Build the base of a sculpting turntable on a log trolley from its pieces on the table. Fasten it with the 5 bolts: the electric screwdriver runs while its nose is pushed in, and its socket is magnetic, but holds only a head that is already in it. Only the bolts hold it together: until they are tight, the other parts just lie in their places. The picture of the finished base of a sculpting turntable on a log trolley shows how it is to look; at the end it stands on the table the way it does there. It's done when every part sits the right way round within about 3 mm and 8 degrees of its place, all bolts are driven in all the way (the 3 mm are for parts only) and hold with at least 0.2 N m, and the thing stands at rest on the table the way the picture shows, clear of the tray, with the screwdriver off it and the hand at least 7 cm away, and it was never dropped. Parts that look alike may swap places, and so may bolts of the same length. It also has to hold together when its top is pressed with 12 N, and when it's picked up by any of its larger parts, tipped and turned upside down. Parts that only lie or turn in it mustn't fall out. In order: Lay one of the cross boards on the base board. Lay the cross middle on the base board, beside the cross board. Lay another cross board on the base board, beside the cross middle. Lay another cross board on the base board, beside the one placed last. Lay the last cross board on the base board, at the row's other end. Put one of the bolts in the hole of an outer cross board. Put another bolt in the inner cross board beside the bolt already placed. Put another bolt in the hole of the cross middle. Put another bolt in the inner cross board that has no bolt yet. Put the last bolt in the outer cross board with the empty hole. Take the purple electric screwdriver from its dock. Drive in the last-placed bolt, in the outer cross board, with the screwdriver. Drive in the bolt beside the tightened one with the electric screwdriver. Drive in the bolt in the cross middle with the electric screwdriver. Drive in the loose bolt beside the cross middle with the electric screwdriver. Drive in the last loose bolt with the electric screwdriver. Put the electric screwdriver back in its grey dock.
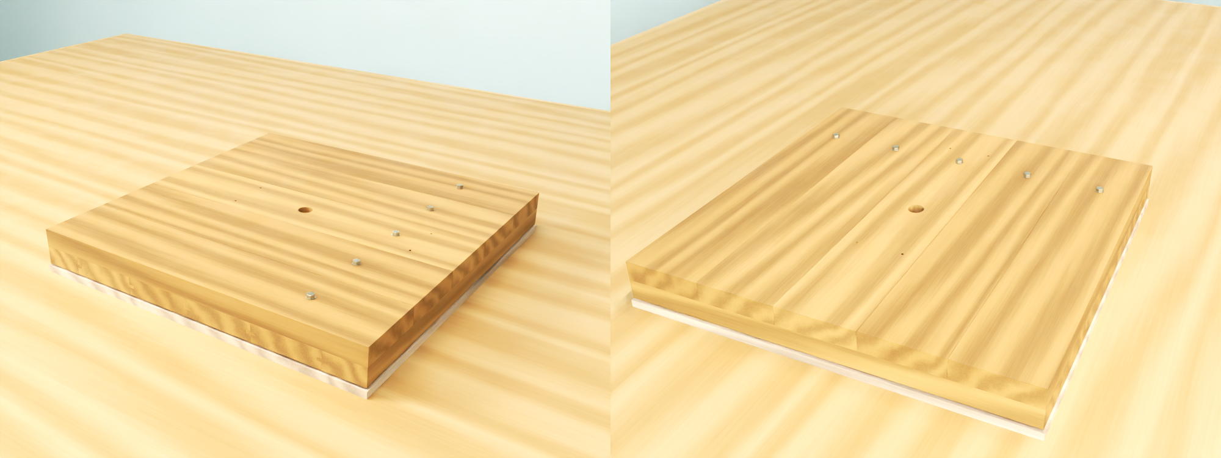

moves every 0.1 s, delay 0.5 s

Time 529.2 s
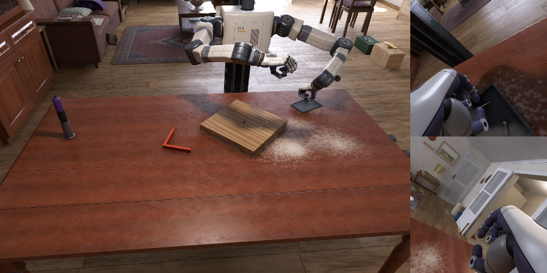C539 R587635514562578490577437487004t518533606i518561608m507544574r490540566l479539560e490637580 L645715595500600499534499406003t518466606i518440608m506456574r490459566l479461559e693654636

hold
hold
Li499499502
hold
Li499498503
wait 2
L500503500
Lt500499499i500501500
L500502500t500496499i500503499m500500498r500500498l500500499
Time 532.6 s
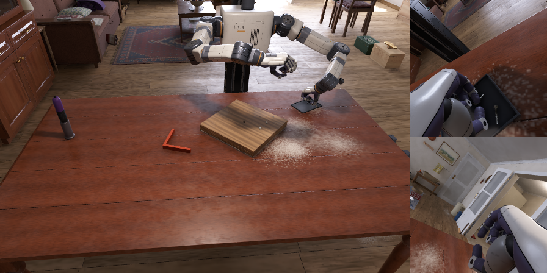C539 R586634514562578490577437487004t518533606i518561608m507544574r490540566l479539560e490636580 L648716589500600500534500406000t517464607i518442608m506457574r490460566l479461560e690661634

hold
Li499496503
L500504500t500501500i498495503
L500502500
L500500500t500502500i498493503e501495499
L498500500500498500500i498493502
L497501500501496500500
L497504500501496500500
L498506499i499499500
L499507499i499500500
L500507499i499500501
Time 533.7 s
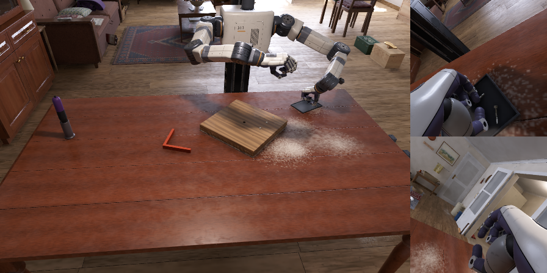C539 R586634514562578490577437487004t518533606i518561608m507544574r490540566l479539560e490636580 L648716589500600500535499406003t517466607i518439609m506457574r490460566l479461560e690660634

Li499500502
Li499500503
Li499500503
hold
Li499498504
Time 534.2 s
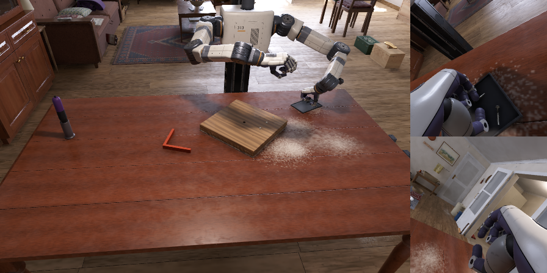C539 R586634514562578490577437487004t518533606i518561608m507544574r490540566l479539560e490636580 L647716589500600501538500408005t517467607i518438607m506457574r490460566l479461560e689660634

hold
hold
hold
Li498497505
L501504499
